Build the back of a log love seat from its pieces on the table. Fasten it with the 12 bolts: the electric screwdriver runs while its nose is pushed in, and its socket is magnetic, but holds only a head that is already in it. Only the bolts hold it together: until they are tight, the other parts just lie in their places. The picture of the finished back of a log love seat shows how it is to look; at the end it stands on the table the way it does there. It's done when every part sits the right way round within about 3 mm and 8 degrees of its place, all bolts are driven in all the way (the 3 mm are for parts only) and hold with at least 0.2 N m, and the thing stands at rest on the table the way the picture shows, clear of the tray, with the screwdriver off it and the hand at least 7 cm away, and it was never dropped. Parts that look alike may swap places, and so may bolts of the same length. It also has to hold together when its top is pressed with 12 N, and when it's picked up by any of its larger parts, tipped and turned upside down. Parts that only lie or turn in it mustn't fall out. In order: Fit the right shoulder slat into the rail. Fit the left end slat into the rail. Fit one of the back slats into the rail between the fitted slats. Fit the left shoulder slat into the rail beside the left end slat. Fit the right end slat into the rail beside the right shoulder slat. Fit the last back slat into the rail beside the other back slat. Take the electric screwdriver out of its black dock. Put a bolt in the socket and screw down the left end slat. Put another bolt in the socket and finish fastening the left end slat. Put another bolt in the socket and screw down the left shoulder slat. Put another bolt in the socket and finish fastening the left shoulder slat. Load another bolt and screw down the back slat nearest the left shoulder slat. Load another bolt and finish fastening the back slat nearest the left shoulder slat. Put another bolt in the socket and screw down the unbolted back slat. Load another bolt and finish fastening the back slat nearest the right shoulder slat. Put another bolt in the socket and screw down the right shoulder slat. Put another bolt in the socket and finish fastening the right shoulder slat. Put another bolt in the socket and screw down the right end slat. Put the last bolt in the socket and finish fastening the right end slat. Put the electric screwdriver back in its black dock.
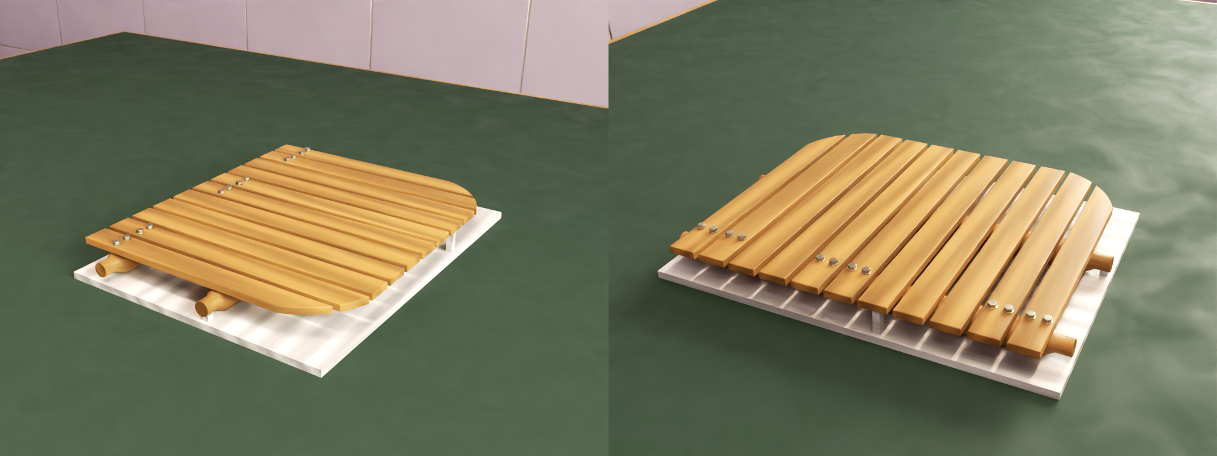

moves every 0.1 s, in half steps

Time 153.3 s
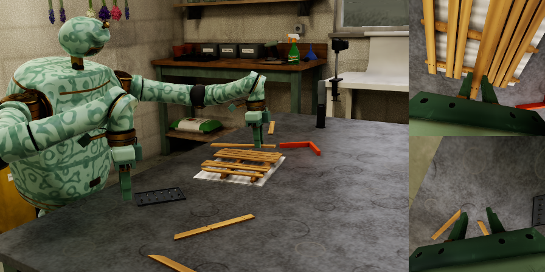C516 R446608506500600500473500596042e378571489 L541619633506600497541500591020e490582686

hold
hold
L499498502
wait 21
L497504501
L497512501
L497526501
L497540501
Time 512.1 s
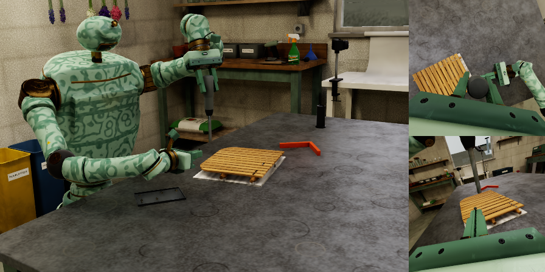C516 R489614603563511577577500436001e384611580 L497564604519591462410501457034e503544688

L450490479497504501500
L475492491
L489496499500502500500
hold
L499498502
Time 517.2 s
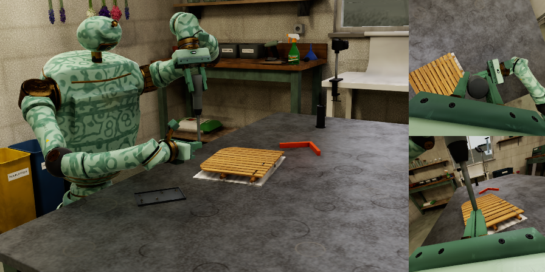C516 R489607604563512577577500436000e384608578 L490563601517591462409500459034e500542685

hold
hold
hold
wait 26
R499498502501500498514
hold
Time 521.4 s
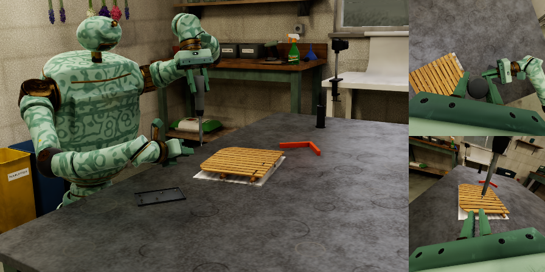C516 R481611596561531573576451458010e379607575 L493564602518591462409500458034e501543686

R478522485422466456500 L574512535500490500500
R478522485422462456500 L589516541500488500500
R478520485424456459503 L596520545500488500500e526534543
R477520484426450460500 L600524547500486500500
R477522484427446463496 L600524550500486500500
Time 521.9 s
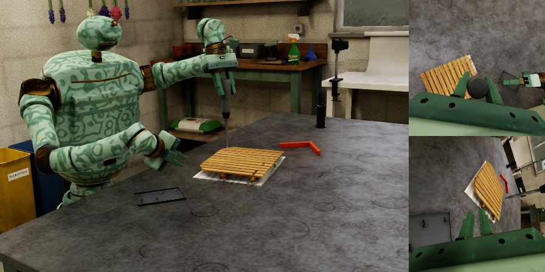C516 R476616592554555564555419523013e379605573 L513568611521591464414500450034e508550697

R477522484429444467500 L598522551501486498500
R476520482433440469500 L596524550501486498500
R474518481433434471500e510496499 L592532548500486500500
R473520482436430475500 L582544542500488500500
R475520483438428479500 L565548535498490499500
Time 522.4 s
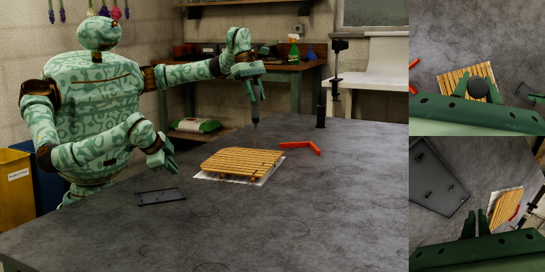C516 R470623586540578547495450587008e380603572 L541578624525591467421500439034e512558706

R476518482442424481500 L542538524
R475514483446420486500 L522524515
R473516482449418489500 L506510506500498500500
R473518482452416491500
R473518482455416495500e512500507
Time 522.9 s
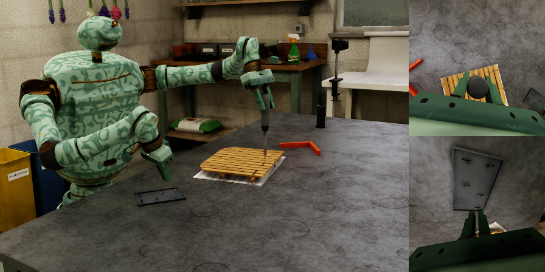C516 R463627582524593529430496571008e382601572 L547585627527591467423500436034e513562709

R473516482457414499500
R474514481460410505500
R476514482464412507500
R478514483469420510500
R480512486478434510500
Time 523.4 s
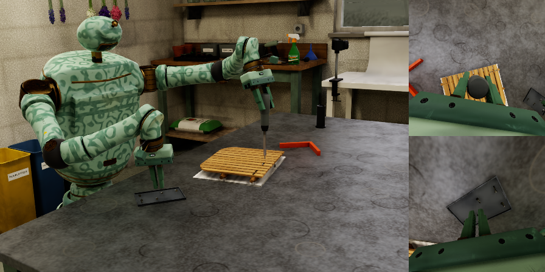C516 R457632577506600507400506500008e385600574 L547585627527591467423500436034e513562709

R487506490485452510500e505488496
R491502495492470507500
hold
L499496502
hold
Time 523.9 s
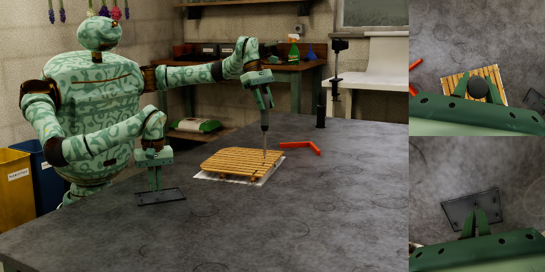C516 R455633575500600500403500475008e386599573 L547585627527591467423500436034e513562709

hold
hold
hold
hold
hold
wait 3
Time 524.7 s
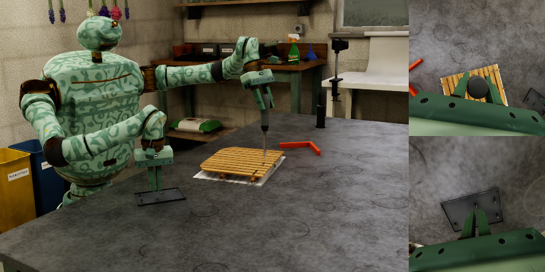C516 R455633575500600501403500476008e386599573 L547585627527591467423500436034e513562709

hold
hold
hold
hold
hold
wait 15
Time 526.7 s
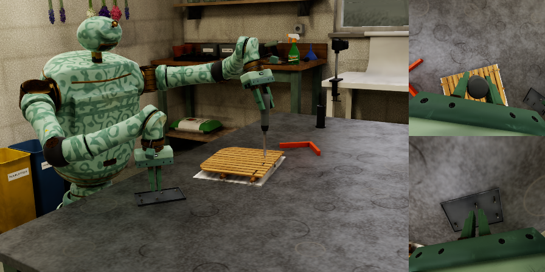C516 R455633575500600501403500476008e386599573 L547585627527591467423500436034e513562709

hold
hold
hold
hold
hold
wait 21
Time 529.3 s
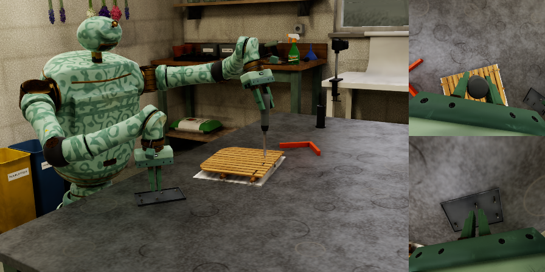C516 R455633575500600501403500476008e386599573 L547585627527591467423500436034e513562709

hold
hold
hold
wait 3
R498502499 L497498501
R498508499498498499500 L497502501
